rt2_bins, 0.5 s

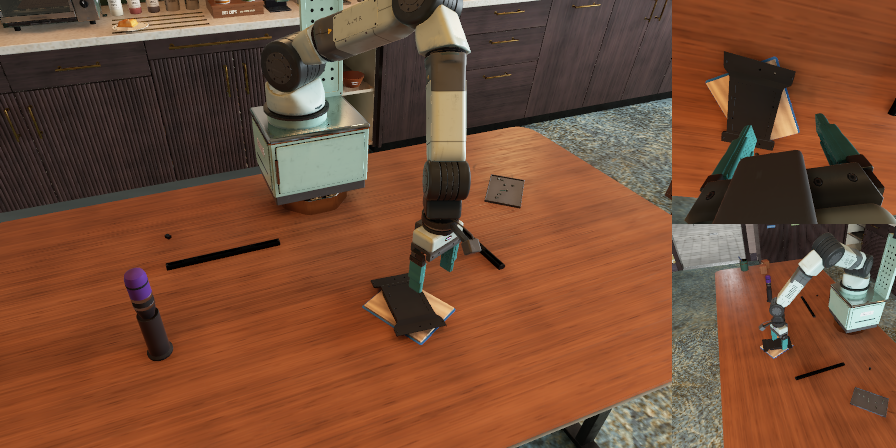R 478 105 834, 1 -1 -100, -34 94 -1, 86. Camera 1099 -329 1505, -76 28 -59, 35 94 -1

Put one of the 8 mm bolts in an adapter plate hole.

0 124 162 140 128 129 201 44
